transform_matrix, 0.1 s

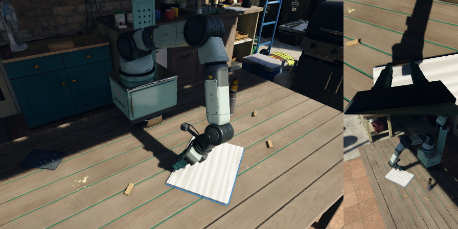R 392 -70 39, -51 -31 -80, -53 85 0, 46. Camera 930 -479 697, -69 47 -55, 56 83 1
matrix: -0.682 -0.527 -0.508 0.392 -0.422 0.850 -0.315 -0.070 0.597 0.000 -0.802 0.039; gripper: 0.046

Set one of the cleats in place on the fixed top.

matrix: -0.683 -0.527 -0.506 0.392 -0.425 0.850 -0.311 -0.070 0.594 0.003 -0.805 0.035; gripper: 0.036
